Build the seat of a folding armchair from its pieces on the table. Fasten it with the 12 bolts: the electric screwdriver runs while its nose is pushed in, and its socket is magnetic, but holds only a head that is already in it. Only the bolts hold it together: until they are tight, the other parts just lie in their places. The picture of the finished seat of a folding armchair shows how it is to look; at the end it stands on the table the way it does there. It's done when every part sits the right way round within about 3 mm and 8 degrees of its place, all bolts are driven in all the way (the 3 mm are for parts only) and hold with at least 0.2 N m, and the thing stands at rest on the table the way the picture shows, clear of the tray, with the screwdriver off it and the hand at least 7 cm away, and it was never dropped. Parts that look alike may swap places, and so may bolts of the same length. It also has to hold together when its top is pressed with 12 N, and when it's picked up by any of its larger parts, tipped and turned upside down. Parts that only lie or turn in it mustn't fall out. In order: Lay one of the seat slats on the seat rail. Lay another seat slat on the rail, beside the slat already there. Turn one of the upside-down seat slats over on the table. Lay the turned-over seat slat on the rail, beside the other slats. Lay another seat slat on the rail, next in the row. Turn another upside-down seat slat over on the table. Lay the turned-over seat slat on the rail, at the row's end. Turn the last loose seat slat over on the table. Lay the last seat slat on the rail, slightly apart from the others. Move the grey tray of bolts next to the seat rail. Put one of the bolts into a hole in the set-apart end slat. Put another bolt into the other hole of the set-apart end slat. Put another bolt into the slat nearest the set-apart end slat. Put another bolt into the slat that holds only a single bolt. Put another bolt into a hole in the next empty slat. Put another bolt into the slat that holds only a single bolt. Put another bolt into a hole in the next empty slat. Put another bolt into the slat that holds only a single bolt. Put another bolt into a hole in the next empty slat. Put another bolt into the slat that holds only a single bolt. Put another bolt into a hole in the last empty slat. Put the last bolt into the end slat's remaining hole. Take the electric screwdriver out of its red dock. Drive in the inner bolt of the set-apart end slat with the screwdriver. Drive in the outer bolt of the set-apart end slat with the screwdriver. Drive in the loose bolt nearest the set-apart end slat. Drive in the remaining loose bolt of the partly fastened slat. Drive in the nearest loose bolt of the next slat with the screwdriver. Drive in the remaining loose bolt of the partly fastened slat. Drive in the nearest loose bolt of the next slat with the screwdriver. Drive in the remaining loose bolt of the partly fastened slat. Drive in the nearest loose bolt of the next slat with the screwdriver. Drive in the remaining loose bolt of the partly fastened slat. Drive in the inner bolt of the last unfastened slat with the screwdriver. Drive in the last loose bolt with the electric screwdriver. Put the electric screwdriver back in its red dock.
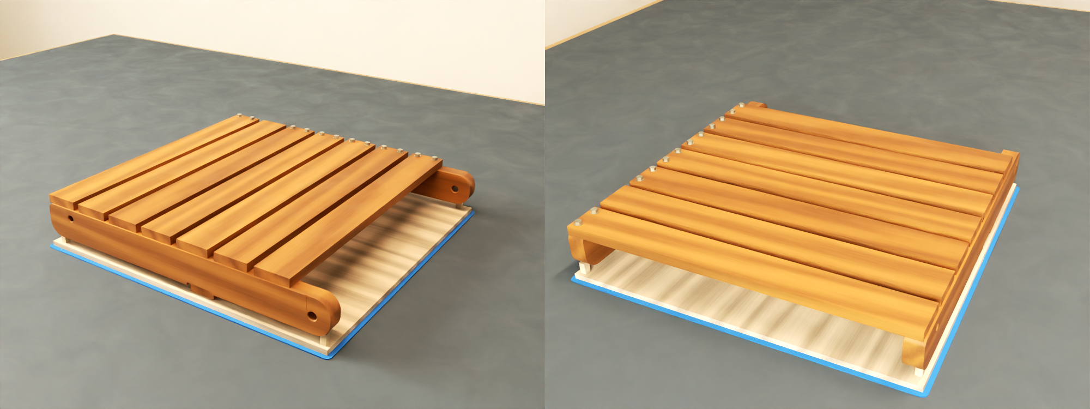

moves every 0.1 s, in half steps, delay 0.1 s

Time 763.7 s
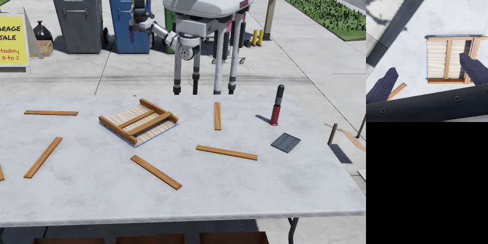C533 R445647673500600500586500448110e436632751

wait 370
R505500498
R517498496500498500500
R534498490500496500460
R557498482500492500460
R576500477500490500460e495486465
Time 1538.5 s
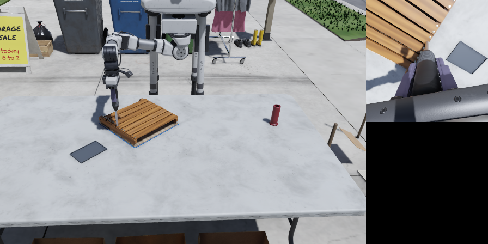C533 R421686588499600500503500400034e415643677

hold
hold
hold
hold
hold
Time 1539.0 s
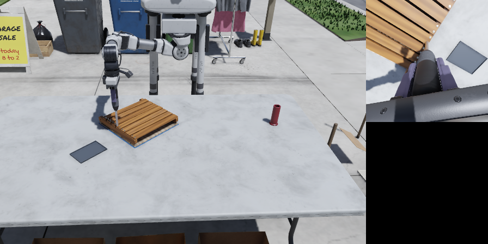C533 R421686588499600500503500400034e415643677

R500510500
hold
hold
hold
hold
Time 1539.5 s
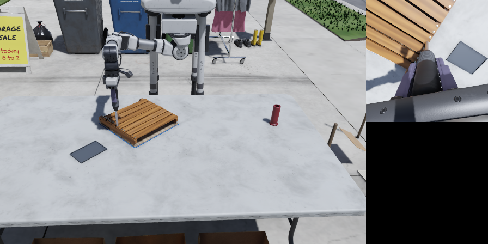C533 R421686588499600500503500400034e415643677

hold
hold
hold
R500510500
hold
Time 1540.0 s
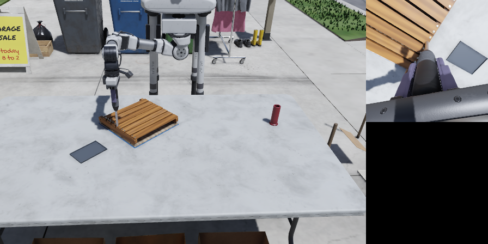C533 R421686588499600500503500400034e415643677

hold
hold
hold
hold
hold
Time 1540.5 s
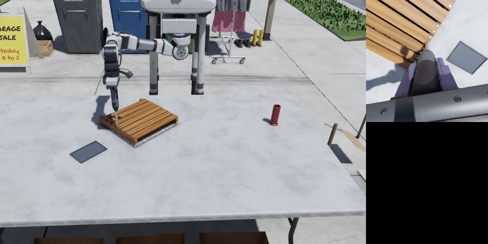C533 R421686588499600500503500400034e415644677

hold
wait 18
R501502498
R501496498
R497486501
R496478505
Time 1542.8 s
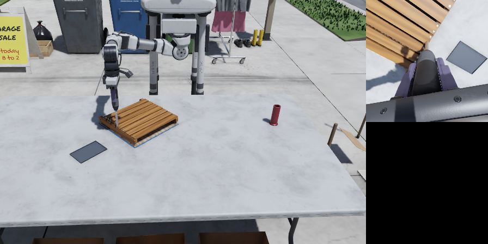C533 R421686588499600501503501400034e415643677

R489474511
R484480517
R483492515
R487496510
R493498506
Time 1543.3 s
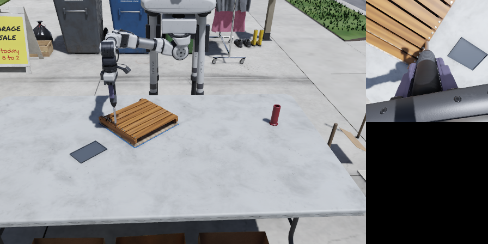C533 R418682591500600500503500400034e415641680

hold
hold
R500498500
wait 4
R499500502
R499502502
R499502502
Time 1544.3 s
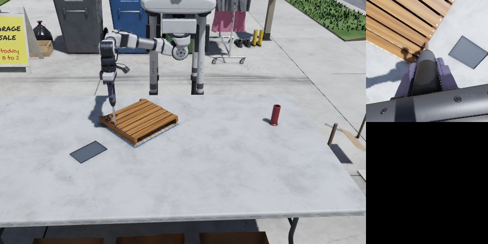C533 R417682592500600500502500400034e414642680

R502502501
R502502501
R500504500
hold
R500502500
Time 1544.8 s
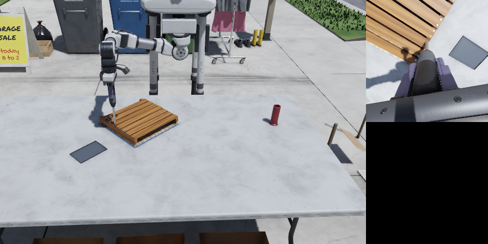C533 R417683592500600500502500400034e414642680

R500502500
R500504500
hold
hold
R500502500
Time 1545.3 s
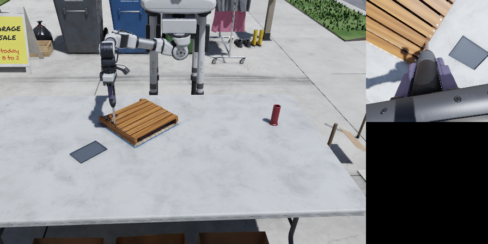C533 R417684592500600500502500400034e414642680

hold
hold
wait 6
R500504500
R500506500
hold
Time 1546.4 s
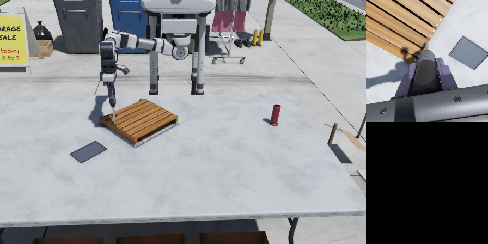C533 R417684592500600500502500400034e414642681

R500508500
hold
hold
R500508500
hold
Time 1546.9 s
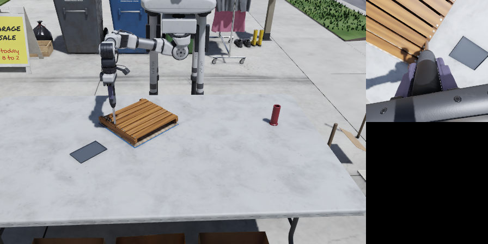C533 R417684592500600500502500400034e414643681

R500506500
hold
R500508500
R500508500
hold
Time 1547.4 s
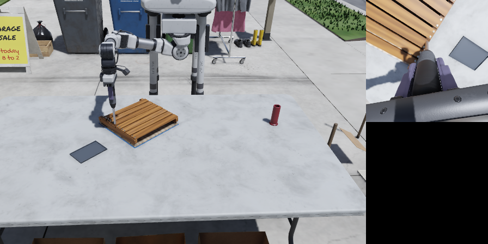C533 R417685592500600500502500400034e414643681

hold
R500508500
hold
hold
R498508499
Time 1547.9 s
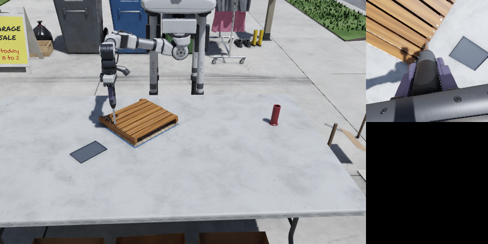C533 R417685592500600500503500400034e414643681

hold
R500508500
R500508500
hold
hold
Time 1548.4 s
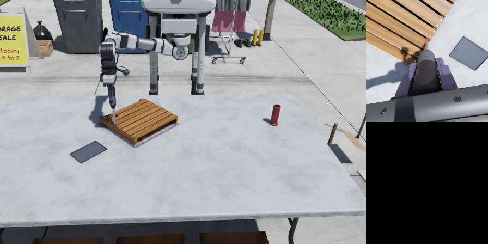C533 R417685592500600500503500400034e414643681

R500508500
R500510500
hold
hold
hold
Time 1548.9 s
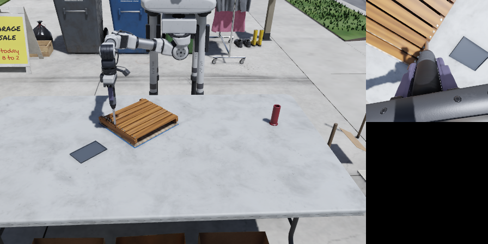C533 R417686592500600500503500400034e414643681

hold
hold
hold
hold
R500508500
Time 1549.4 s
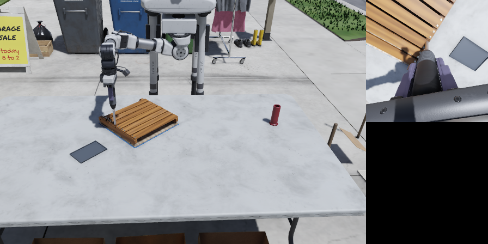C533 R417686592500600500503500400034e414643681

R500510500
hold
R498508499
hold
hold
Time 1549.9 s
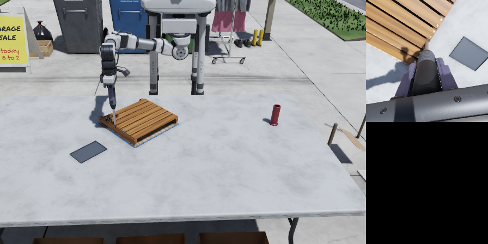C533 R417686592500600500503500400034e414644681

R500508500
hold
R500510500
hold
hold
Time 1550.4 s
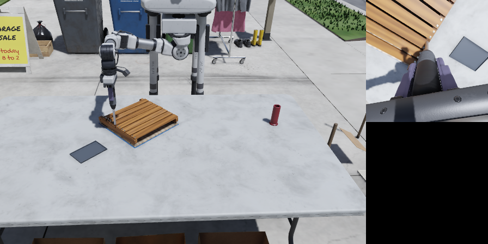C533 R417686592500600500503500400034e414644681

hold
hold
hold
hold
hold
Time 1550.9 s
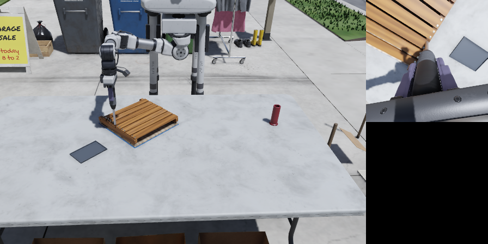C533 R417686592500600500503500400034e414644681

hold
R500510500
hold
R498508499
hold
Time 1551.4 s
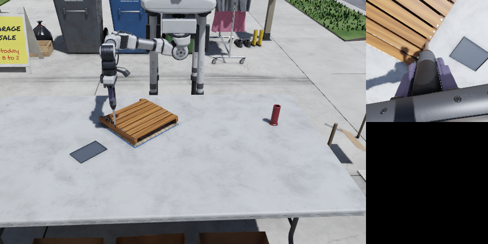C533 R417686592499600500503500400034e414644681

hold
R500510500
hold
hold
hold
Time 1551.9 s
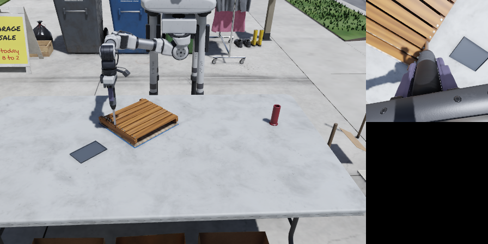C533 R417686592500600500503500400034e414644681

hold
hold
hold
hold
hold
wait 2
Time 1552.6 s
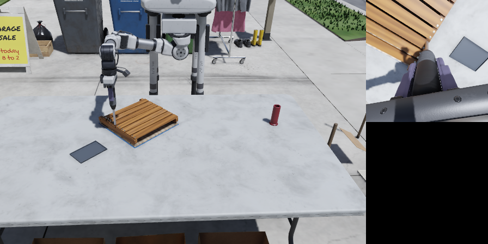C533 R417686592500600500503500400034e414644681

hold
hold
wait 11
R498506499
R498500499
R498492499
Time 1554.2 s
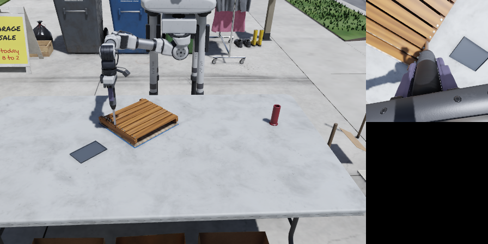C533 R417686592500600500503500400034e414644681

R497482501
R497474503
R492472510
R488482514
R485494516
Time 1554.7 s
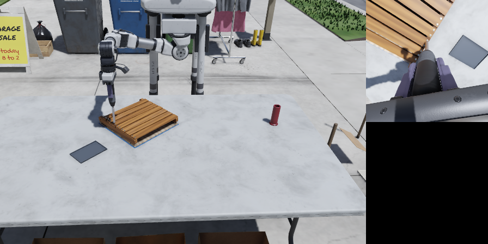C533 R416682593500600500502500400034e414641682

R489498511
R495500507
hold
hold
hold
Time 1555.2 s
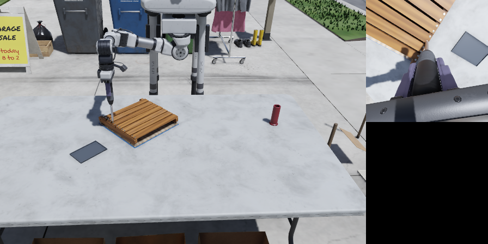C533 R414682595500600500502500400034e413641683

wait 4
R500500500
R500502500
R502504501
R502502501
R500502500
R500502500
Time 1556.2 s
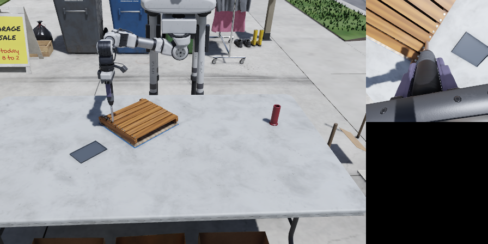C533 R414683595500600500503500400034e413642684

R500502500
R500502500
R500502500
R500502500
R500502500
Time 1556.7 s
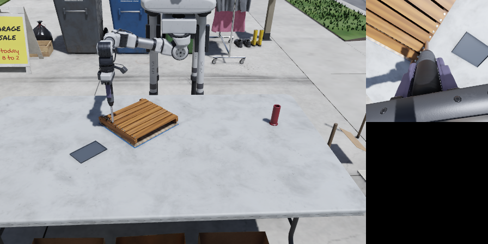C533 R414684595499600501502501400034e413642683

R502502501
R502504501
hold
hold
R498502499
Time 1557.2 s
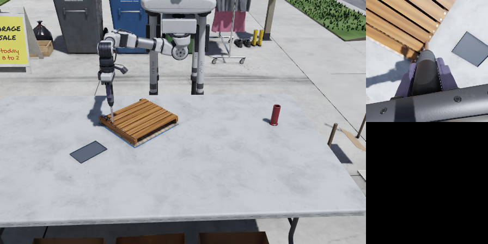C533 R414684595499600500502500400034e413642684

hold
hold
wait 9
R500504500
R500506500
R500508500
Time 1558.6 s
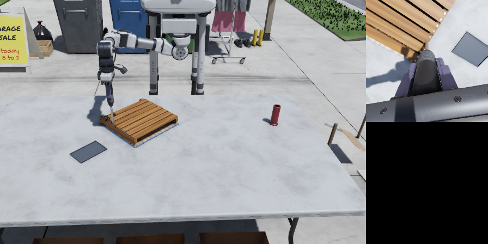C533 R414684595499600500503500400034e413643684

R500508500
hold
R500508500
hold
R500508500
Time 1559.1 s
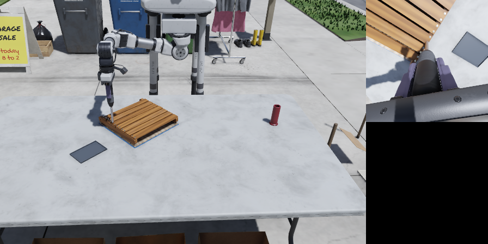C533 R414685595499600500503500400034e413643684

hold
R500508500
hold
R500510500
hold
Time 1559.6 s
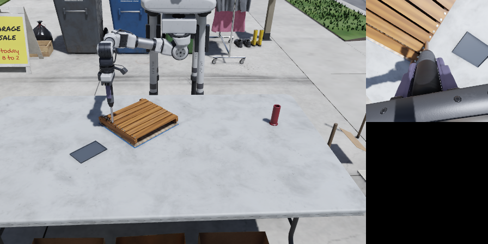C533 R414685595499600500502500400034e413643684

hold
hold
hold
hold
hold
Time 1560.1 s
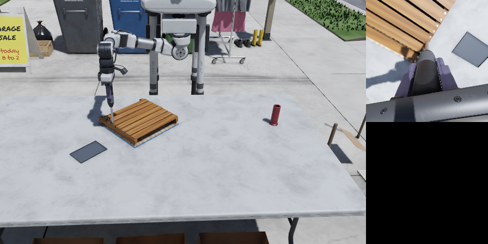C533 R414685595499600500503500400034e413643684

R500510500
hold
hold
hold
hold
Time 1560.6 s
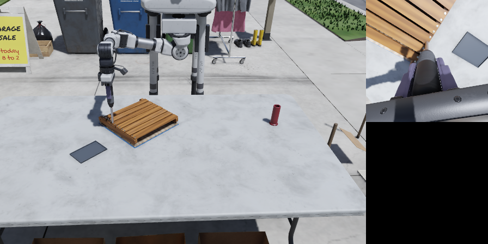C533 R414685595499600500503500400034e413643684

hold
hold
hold
R498510499
hold
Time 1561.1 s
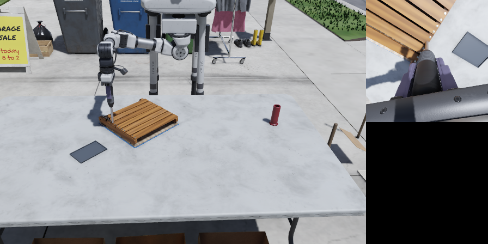C533 R414686595499600500503500400034e413643684

R500508500
hold
R500508500
hold
R500510500
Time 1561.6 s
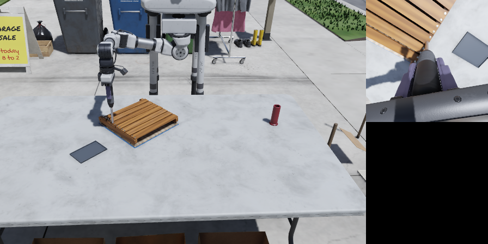C533 R414686595499600500503500400034e412643684

hold
hold
hold
hold
hold
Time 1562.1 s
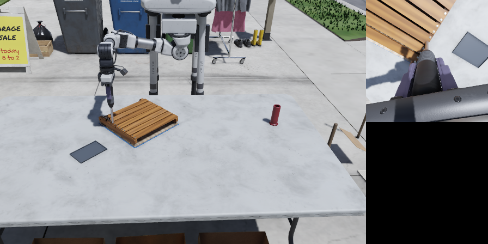C533 R414686595499600500502500400034e412644684

R500510500
hold
hold
hold
hold
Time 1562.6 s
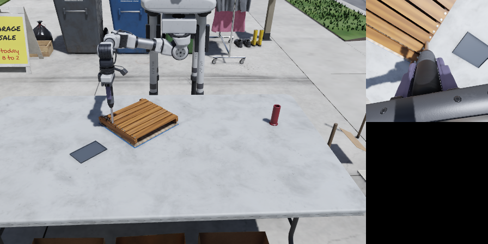C533 R414686595499600500502500400034e412644684

hold
hold
R500510500
hold
hold
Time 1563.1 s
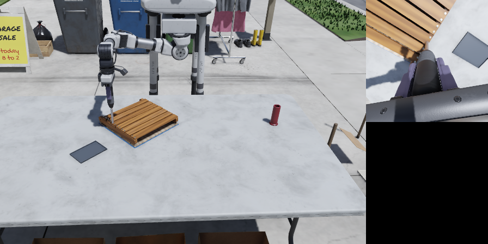C533 R414686595499600500502500400034e412644684

hold
hold
hold
hold
hold
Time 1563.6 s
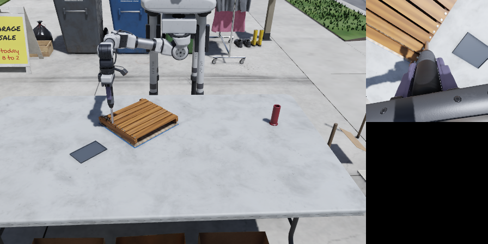C533 R414686595499600500503500400034e412644684

hold
hold
hold
hold
hold
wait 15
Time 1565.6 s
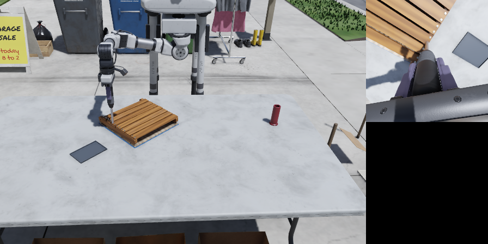C533 R414686595499600500502500400034e412644684

hold
hold
hold
hold
hold
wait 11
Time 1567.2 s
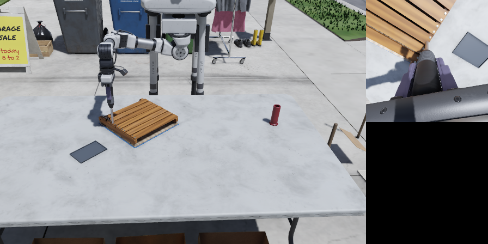C533 R414686595499600500502500400034e412644684

hold
hold
hold
hold
hold
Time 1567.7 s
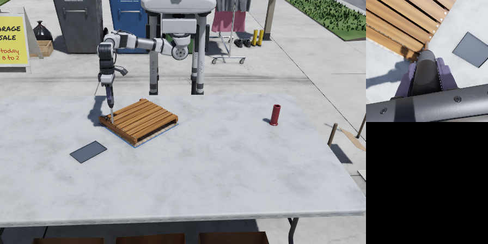C533 R414686595499600500502500400034e412644684

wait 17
R501504498
R499498497
R498490499
R497480503
R493476508
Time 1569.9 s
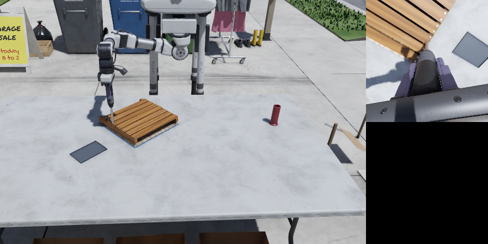C533 R414685595500600501503501400034e413643684

R485478516
R482492518
R485498516
R493500508
hold
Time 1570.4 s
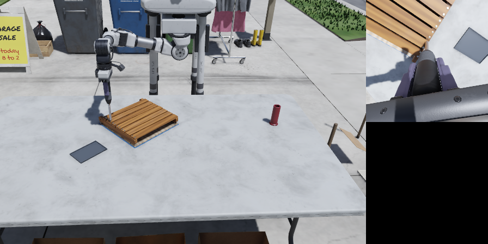C533 R410682598500600500503500400034e412642687

R499498502
hold
hold
R500498500
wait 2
R499500502
R499502502
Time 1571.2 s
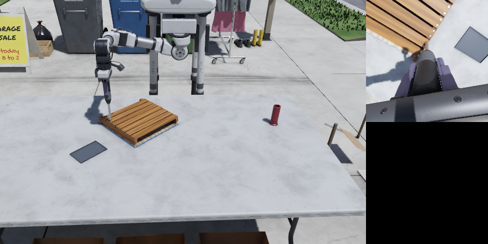C533 R410682599500600500502500400034e412642687

R499502502
R500502500
R500502500
R500502500
R500502500
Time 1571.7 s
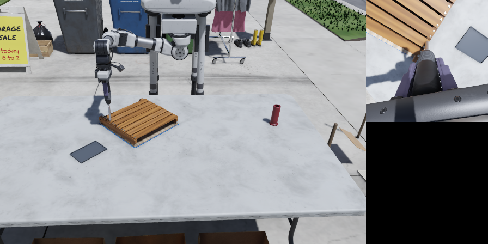C533 R410684599500600500502500400034e412643687

R500502500
R499502502
R500504500
hold
hold
